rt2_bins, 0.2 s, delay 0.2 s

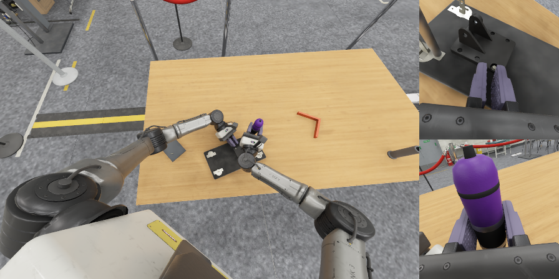R 568 17 929, 96 28 3, 28 -96 0, 36. L 498 67 795, -21 -87 -45, -97 23 0, 11. Base. Head 34 68. Camera 207 31 1515, 30 20 -93, 56 -83 0

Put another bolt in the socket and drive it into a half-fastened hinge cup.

0 128 128 128 128 128 128 254 128 128 128 128 128 128 225 128 128 128 128 128
